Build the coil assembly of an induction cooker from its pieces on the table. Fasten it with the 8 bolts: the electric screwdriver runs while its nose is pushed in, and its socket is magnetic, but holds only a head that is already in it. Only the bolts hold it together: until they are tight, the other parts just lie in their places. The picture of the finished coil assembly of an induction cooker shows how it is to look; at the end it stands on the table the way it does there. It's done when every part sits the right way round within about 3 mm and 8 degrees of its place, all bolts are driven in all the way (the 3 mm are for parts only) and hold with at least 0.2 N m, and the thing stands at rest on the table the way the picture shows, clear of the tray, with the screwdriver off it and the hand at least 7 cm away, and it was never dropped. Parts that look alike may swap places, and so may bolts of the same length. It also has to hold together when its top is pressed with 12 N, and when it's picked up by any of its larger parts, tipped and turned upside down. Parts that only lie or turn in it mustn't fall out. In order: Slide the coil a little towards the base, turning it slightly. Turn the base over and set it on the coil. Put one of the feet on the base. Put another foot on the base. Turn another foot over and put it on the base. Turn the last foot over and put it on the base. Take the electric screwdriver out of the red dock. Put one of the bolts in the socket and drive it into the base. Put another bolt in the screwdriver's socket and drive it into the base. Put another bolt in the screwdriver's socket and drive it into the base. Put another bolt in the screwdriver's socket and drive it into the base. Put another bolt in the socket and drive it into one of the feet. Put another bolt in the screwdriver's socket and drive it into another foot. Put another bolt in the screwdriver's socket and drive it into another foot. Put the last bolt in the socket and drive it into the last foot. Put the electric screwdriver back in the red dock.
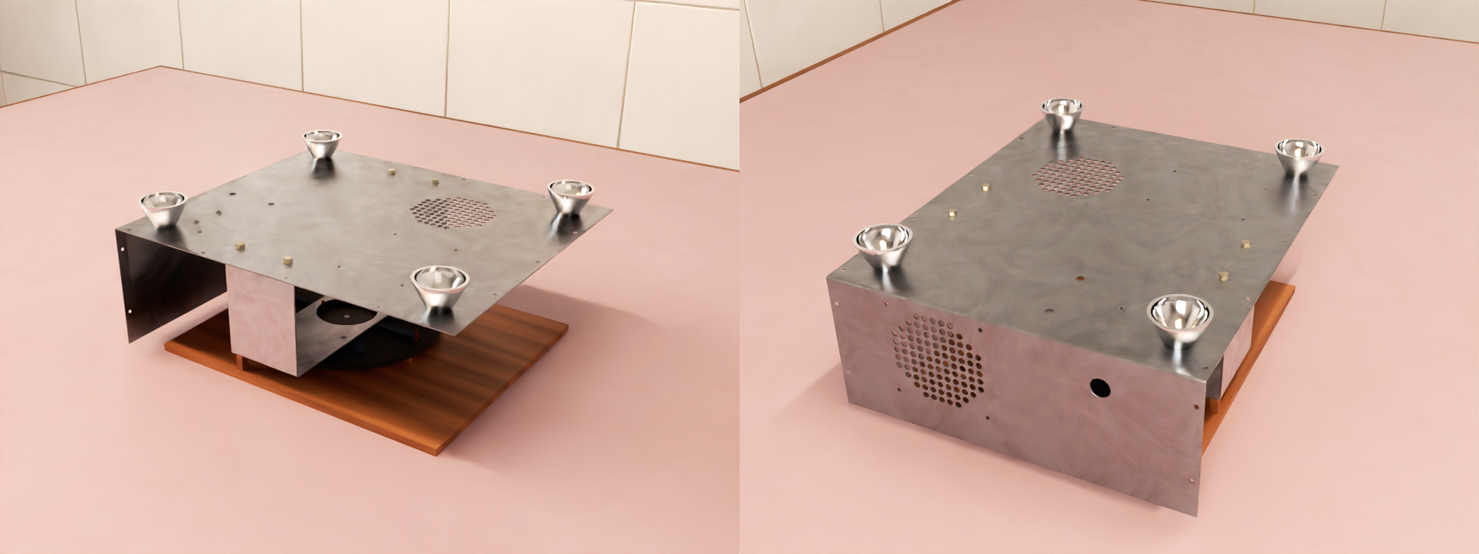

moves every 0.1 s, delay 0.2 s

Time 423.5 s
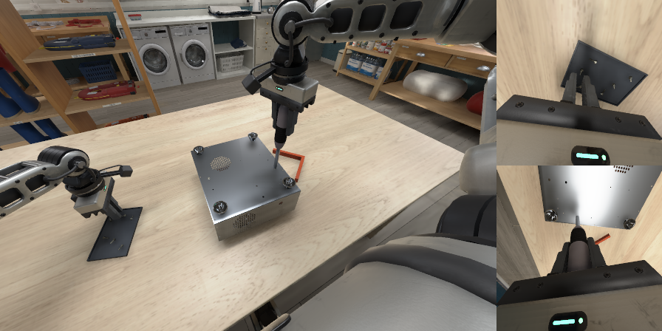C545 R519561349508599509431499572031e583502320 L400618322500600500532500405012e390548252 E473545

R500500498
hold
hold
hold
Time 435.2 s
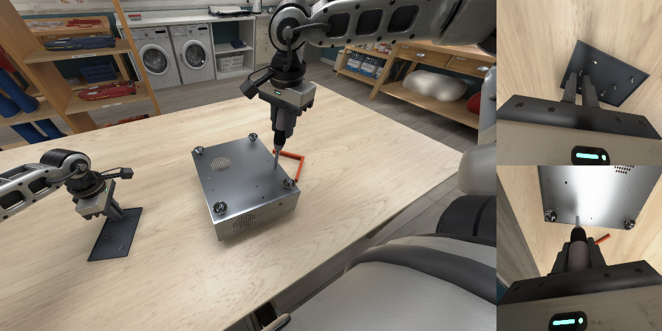C545 R519563348509599510431499572031e583502321 L400620321500600500532500405012e390549252 E473545

L500503500
L500503500
hold
L500503500500500500488
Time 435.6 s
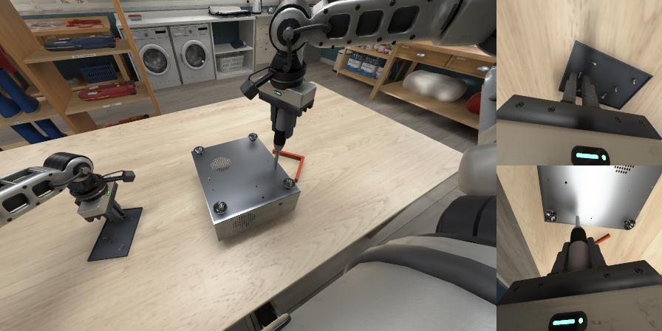C545 R519563348508599511431498572031e583502321 L400622321500600500530500404012e390550252 E473545

R501505500
hold
hold
hold
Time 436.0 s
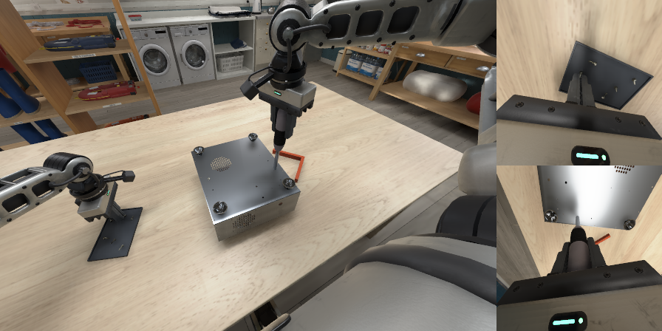C545 R519563349508599511431498572031e583502321 L400622322500600500530500404002e390550252 E473545

hold
hold
hold
L500502499
